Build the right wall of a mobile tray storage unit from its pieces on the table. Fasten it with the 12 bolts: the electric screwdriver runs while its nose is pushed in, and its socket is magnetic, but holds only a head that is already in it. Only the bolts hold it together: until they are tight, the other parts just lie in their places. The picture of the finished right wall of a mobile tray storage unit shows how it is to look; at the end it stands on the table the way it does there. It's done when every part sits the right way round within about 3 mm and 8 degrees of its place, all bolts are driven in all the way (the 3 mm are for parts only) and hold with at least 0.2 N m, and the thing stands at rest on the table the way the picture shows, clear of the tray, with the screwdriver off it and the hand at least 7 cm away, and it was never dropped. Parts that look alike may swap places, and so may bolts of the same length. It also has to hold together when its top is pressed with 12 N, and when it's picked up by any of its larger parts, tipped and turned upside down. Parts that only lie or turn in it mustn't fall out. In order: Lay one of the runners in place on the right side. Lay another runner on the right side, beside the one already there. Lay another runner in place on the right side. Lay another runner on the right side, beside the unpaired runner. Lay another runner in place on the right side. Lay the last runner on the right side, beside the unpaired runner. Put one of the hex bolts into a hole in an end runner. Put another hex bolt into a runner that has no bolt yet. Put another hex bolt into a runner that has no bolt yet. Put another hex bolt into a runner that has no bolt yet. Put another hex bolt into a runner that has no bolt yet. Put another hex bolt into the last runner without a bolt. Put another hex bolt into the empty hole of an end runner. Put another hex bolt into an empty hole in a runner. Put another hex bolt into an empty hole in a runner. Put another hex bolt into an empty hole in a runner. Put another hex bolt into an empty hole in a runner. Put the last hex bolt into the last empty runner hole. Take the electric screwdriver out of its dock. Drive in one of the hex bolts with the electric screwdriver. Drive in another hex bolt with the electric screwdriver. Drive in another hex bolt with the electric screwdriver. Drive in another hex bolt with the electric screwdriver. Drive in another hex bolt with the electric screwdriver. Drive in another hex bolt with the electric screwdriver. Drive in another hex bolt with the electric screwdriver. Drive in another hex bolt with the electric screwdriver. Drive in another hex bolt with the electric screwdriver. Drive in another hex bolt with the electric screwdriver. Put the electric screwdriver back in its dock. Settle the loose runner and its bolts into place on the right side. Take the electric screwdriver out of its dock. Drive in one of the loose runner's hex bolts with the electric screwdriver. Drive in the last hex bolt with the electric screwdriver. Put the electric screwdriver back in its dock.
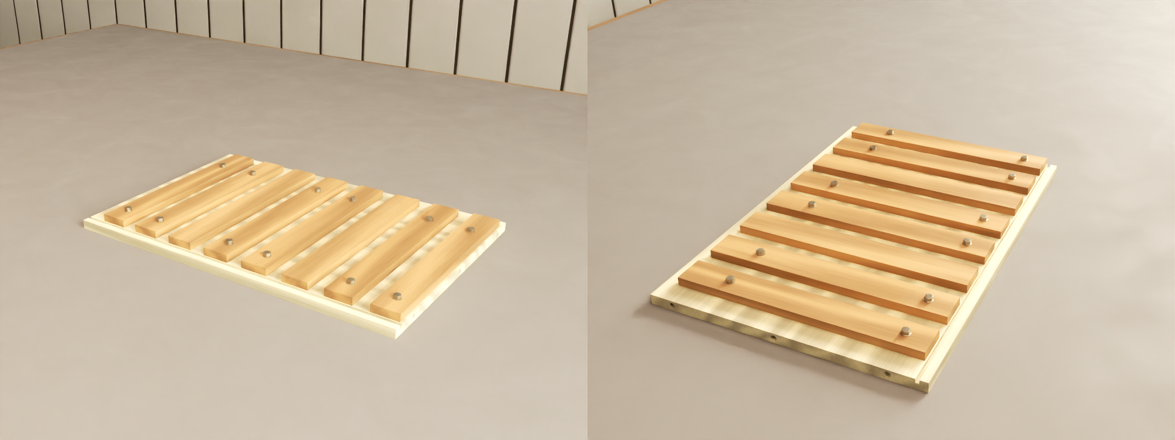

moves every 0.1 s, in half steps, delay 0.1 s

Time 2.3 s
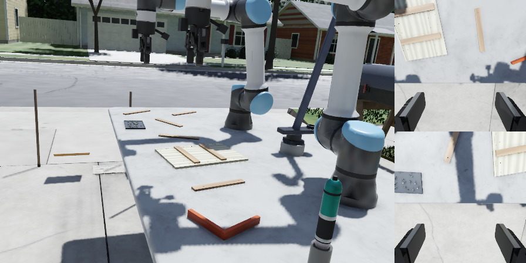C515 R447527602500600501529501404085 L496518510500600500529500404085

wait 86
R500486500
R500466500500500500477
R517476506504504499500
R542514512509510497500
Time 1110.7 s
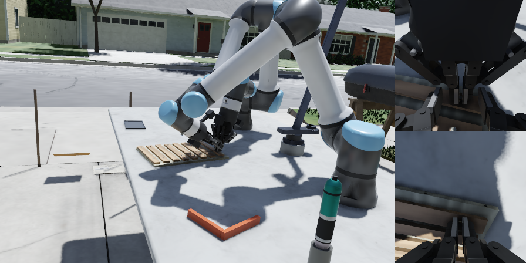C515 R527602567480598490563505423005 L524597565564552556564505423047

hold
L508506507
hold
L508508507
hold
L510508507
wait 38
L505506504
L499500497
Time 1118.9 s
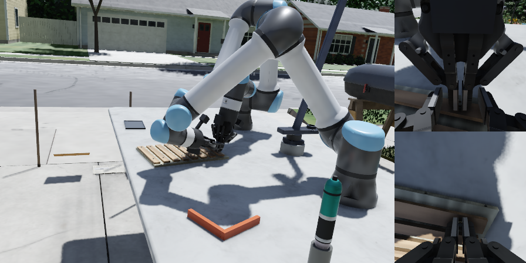C515 R527602567481598491563505423005 L525597565573530562564504423046

L505502504
hold
hold
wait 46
L499500497
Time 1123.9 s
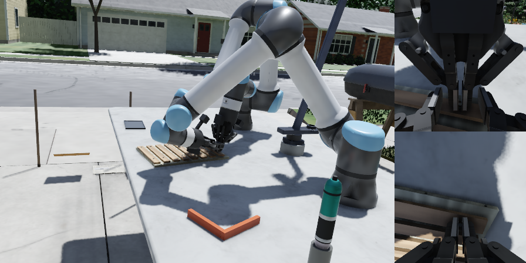C515 R527602567480598491563505423005 L525597565573530562564504423046

L492498493499500502539
L492500493496500505500
L498504499493500510500
L504508506489500515500
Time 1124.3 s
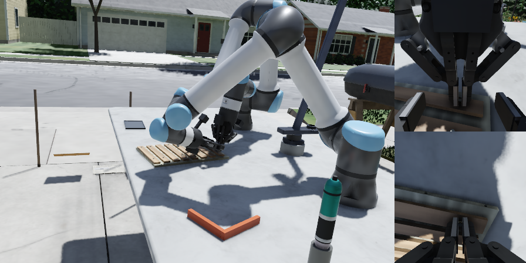C515 R527602567481598491563505423005 L524597564572533561563504423085

L508510509487498515500
L508510507490498511500
L507506504493500508500
L503502503496500505500
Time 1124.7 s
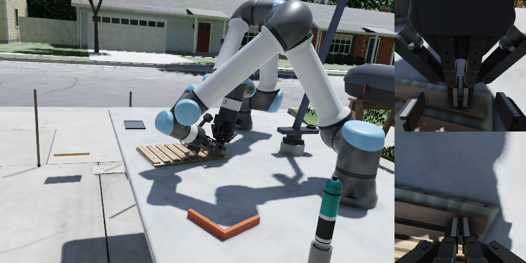C515 R527602567481598491563505423005 L525599566568544558563504423085

hold
hold
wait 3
L502502501
L505504504
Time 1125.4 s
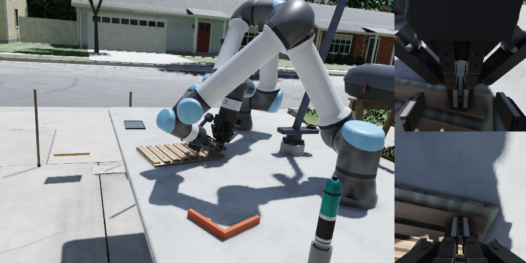C515 R527602567481598491563505423005 L526599566568546558563504423085

L504504506
L503502503
L502502501
hold
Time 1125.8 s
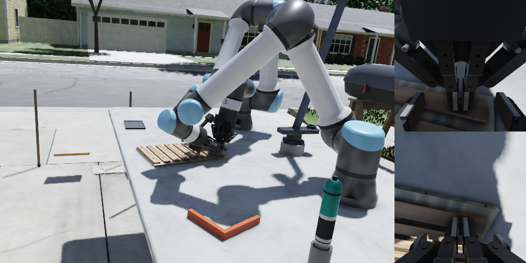C515 R527602567481598491563505423005 L526600567568545558563504423085

L502500501
hold
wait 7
L499502502
hold
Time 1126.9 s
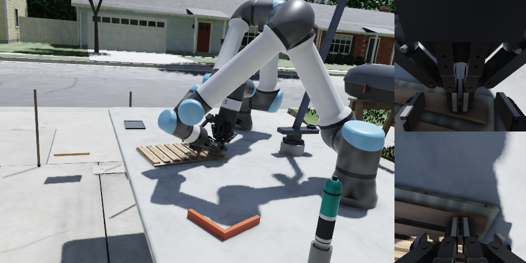C515 R527602567481598491563505423005 L527600567568546558563504423085

L501502503
hold
L502500501
L502500501
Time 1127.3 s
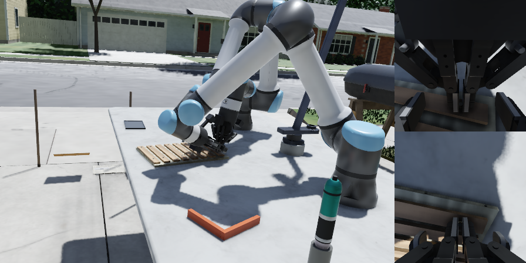C515 R527602567481598491563505423005 L527601567568545558563504423085

hold
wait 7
L502502501
hold
L501502503
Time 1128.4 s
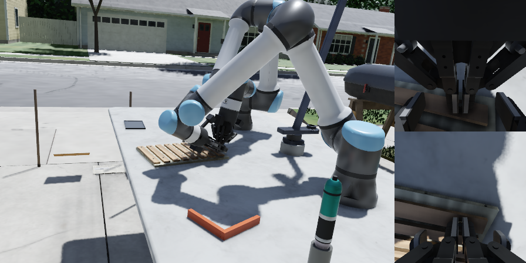C515 R527602567481598491563505423005 L527601567568545558563504423085

L501500503
hold
L502500501
hold
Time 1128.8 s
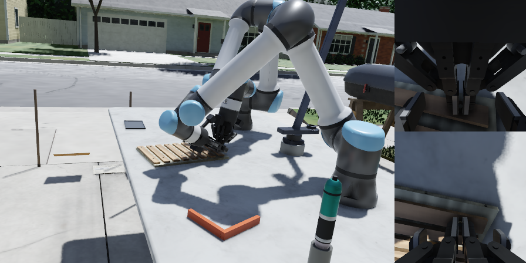C515 R527602567481598491563505423005 L528601568568546558563504423085

hold
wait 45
L500500500499500502495
hold
R498502499 L500500500500500500490
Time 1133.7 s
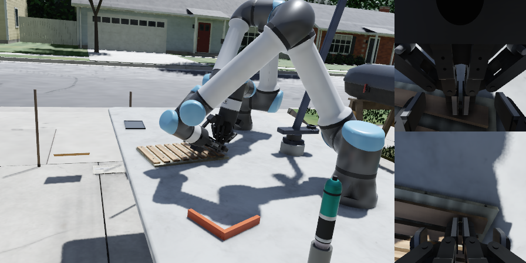C515 R527602567481598491563505423005 L528601568567546558563504423079

R498504499
hold
L500500500500500500494
R498506499
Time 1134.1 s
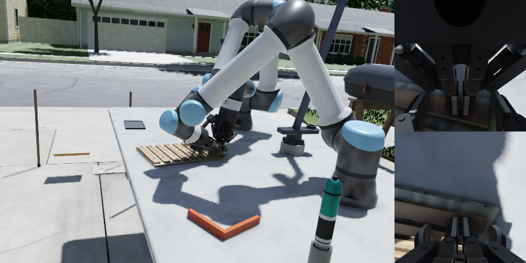C515 R527602567481598491564505423005 L528601567567546558563504423071

R498506499 L501498503500500500493
hold
hold
L501498503500500500494
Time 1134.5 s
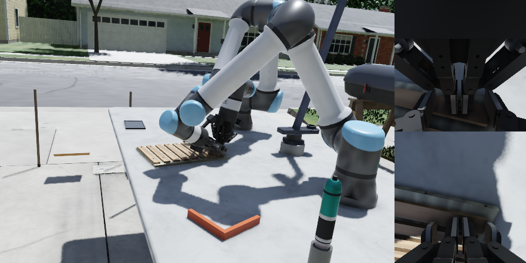C515 R527602567481598491564505423005 L528601567567546558563505423062

hold
hold
L501498503501498498494
hold
